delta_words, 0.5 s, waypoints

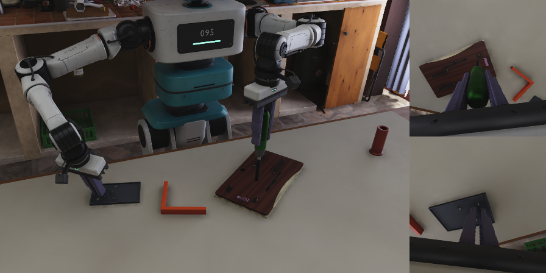R -306 742 899, 12 93 34, -94 0 35, 8. L 166 547 901, 0 100 -1, -71 0 -70, 32. Base. Camera 774, 1 52 85, 100 -2 0

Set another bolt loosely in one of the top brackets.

R down 14 away 1 open 1 L up 1 close 32 B500500500
